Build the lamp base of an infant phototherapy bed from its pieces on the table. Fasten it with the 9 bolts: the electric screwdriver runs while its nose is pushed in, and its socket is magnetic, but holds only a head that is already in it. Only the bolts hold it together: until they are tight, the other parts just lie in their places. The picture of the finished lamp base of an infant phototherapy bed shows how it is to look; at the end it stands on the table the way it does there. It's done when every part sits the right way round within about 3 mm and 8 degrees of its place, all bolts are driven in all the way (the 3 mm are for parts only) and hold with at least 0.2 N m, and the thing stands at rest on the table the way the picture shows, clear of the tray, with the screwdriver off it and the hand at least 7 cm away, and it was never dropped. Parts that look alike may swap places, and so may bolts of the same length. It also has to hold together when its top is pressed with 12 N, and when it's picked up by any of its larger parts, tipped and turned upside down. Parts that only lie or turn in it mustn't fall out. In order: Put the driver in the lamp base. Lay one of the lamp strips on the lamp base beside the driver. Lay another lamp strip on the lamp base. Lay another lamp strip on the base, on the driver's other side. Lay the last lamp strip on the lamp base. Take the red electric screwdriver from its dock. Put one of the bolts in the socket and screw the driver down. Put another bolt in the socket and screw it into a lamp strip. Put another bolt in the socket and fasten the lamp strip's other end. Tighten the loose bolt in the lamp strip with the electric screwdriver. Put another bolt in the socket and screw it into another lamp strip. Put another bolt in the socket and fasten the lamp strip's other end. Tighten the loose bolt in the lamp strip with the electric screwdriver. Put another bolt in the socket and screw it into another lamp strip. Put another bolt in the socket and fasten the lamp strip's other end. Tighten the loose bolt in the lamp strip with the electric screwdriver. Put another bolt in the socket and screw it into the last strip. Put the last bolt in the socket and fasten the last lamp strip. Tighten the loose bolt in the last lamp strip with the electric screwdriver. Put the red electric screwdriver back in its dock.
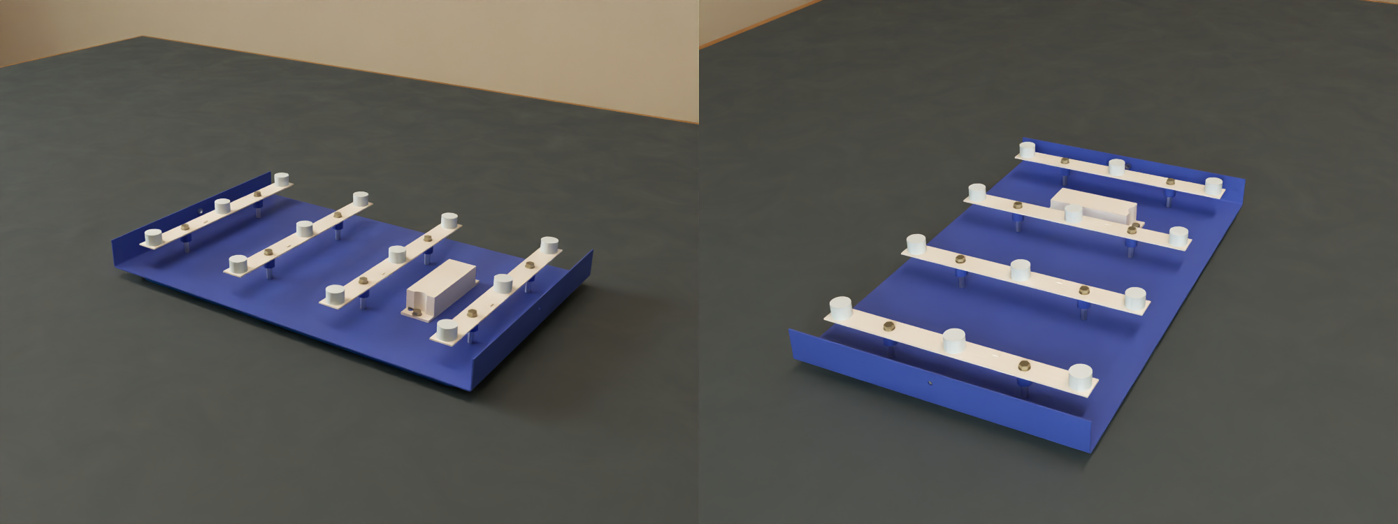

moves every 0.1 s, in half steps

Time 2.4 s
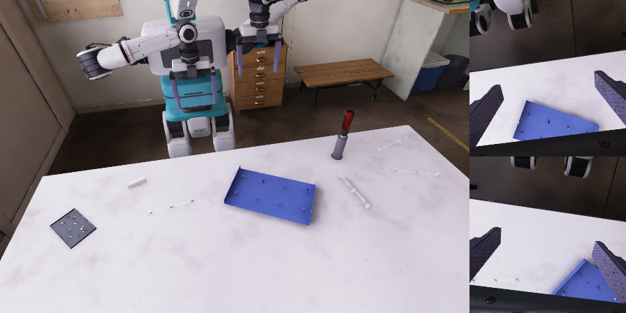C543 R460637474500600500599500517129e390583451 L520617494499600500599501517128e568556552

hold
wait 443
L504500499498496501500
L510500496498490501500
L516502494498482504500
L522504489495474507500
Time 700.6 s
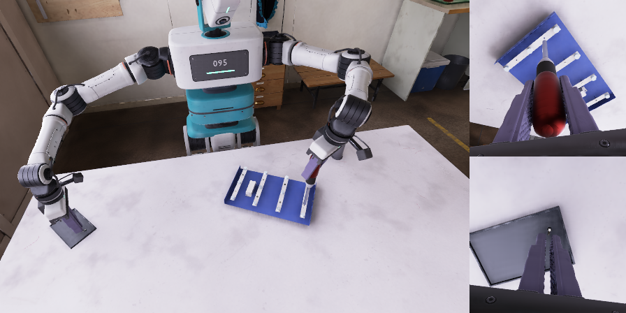C543 R360696375500600500546500411008e356613448 L554651391483596521424501435034e590591448

hold
hold
hold
hold
hold
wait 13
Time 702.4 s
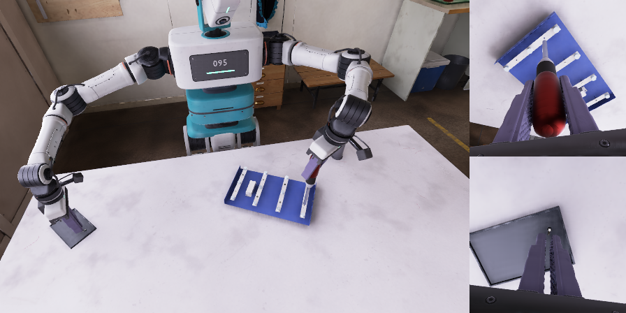C543 R360696375500600500546500411008e356613448 L554651391483596521424501435034e590591448

hold
hold
hold
hold
hold
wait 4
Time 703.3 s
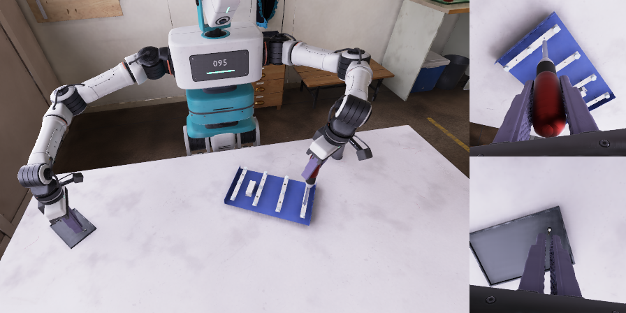C543 R360696375500600500546500411008e356613448 L554651391483596521424501435034e590591448

hold
hold
hold
hold
hold
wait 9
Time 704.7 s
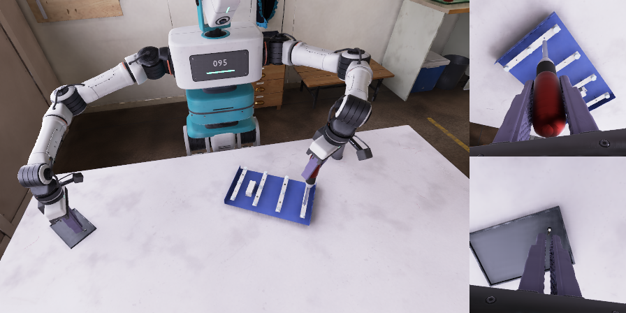C543 R360696375500600500546500411008e356613448 L554651391483596521424501435034e590591448

hold
hold
hold
hold
hold
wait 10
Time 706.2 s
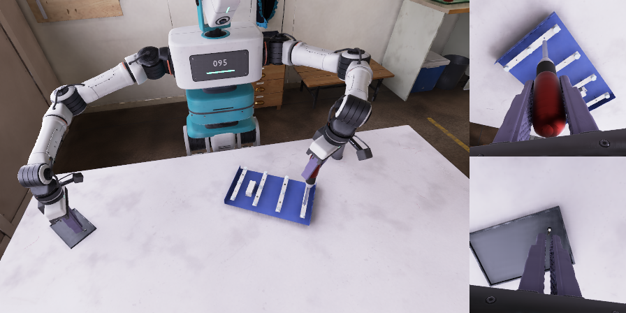C543 R360696375500600500546500411008e356613448 L554651391483596521424501435034e590591448

hold
hold
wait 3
L500500500
R500504500 L500502500
R500508500500502500500 L500506500
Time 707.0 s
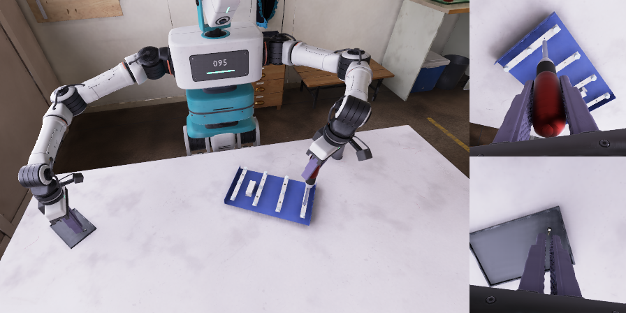C543 R360696374500600500546500411008e356613448 L554652391483596521424501435034e590591448

R498514501 L500508500
R498516501 L502510499
R499516498 L502510499
R500514497e503498495 L499508498
R502510499500500500493 L499504498
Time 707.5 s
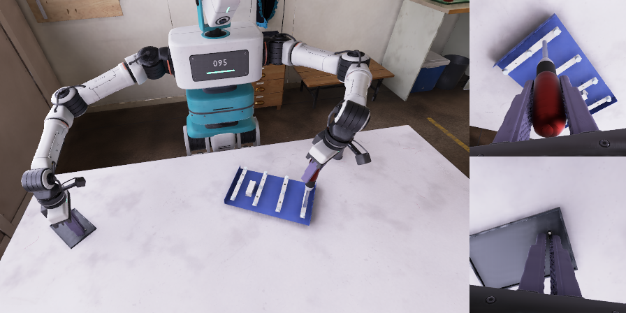C543 R360700374500600500546500411008e357614447 L554655391483596521424501435034e590593448

R500504500 L500502500
R498504501
hold
hold
hold
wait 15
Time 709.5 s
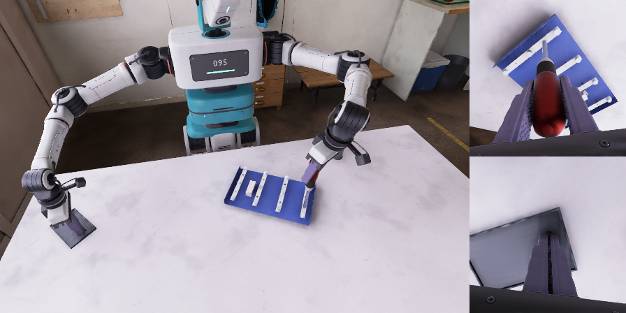C543 R360701374500600500546500411002e357614447 L554655391483596521424501435034e590593448

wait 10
R500500500
R501492502
R503480500
R507466499 L500500500
R520460501503502495500 L500502500
R541464504505502488500 L500504500
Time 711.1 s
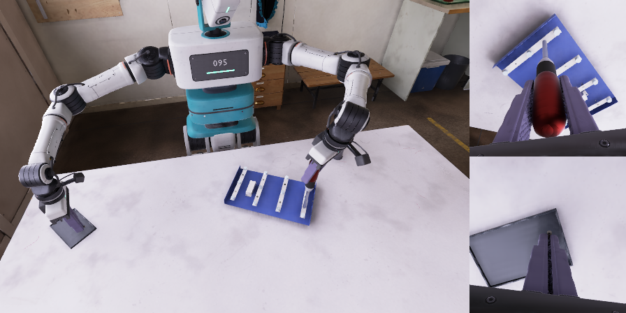C543 R362694375501600500545500411002e356612448 L554655391483596521424501435034e590593448

R565476507505504482500
R586486507507504475500 L500502500
R599494507509504471500
R602496507508504469500
R603496508508506469500
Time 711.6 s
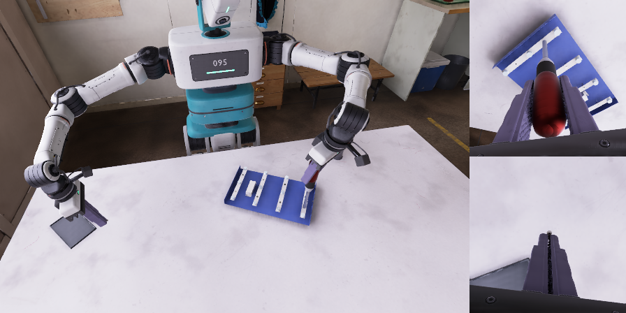C543 R386690377524597507541496409002e358614445 L554656391483596521424501435034e590593448

R604494507509506468500
R604494507511504470500
R604494510511504470500
R606492509511504470500
R604492510509504471500e515518487
